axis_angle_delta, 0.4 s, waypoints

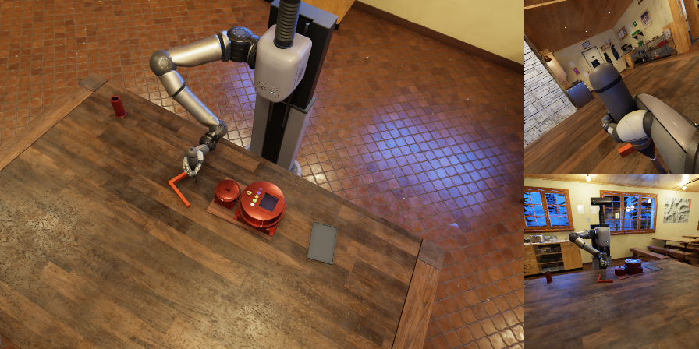R 503 -77 148, 79 59 -19, 60 -80 0, 0, tips 14 40 101, 18 46 104, 3 48 104, -11 44 101. Base. Camera 973 336 1168, -50 -17 -85, -48 87 10

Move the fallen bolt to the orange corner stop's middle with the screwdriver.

position: 0.4 -0.2 2.4; rotation: -0.79 0.60 0.13 0.2; thumb: 0.6 0.4 -0.1; index: -0.1 -0.7 -0.3; middle: 0.0 -0.1 0.0; ring: 0.0 0.0 0.0
base: 0.0 0.0 0.0
